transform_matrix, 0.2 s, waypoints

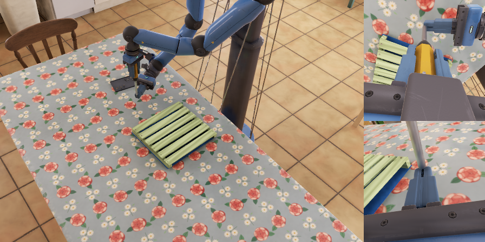R 474 -154 90, 85 49 -18, 50 -86 0, 2. L 484 -150 250, 0 0 -100, -96 -30 0, 29. Base. Camera 1132 1090 1414, -41 -54 -74, -81 59 2
right matrix: 0.151 0.502 0.851 0.474 0.089 -0.865 0.494 -0.154 0.984 0.001 -0.176 0.090; gripper: 0.002
left matrix: 0.296 -0.955 0.002 0.484 -0.955 -0.296 0.000 -0.150 0.001 -0.002 -1.000 0.250; gripper: 0.029
base: 0.000 0.000 0.000

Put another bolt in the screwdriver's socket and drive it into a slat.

right matrix: 0.152 0.500 0.852 0.474 0.090 -0.866 0.492 -0.154 0.984 0.002 -0.176 0.090; gripper: 0.010
left matrix: 0.296 -0.955 0.001 0.483 -0.955 -0.296 0.004 -0.150 -0.003 -0.002 -1.000 0.251; gripper: 0.000
